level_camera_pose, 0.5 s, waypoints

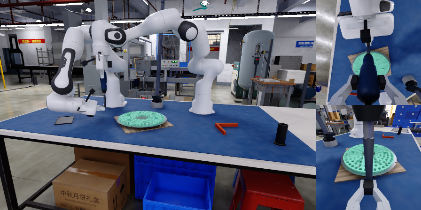R -318 279 1009, 95 17 26, 26 0 -96, 0. L -306 91 1014, 0 100 -1, -17 1 99, 36. Camera 380, 0 24 97, 100 -1 0
R421570502595517526526500404000 L424523503500600499483501599036

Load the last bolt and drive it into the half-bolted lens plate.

R421569502595517526526500404000 L423521503500600499487501599027
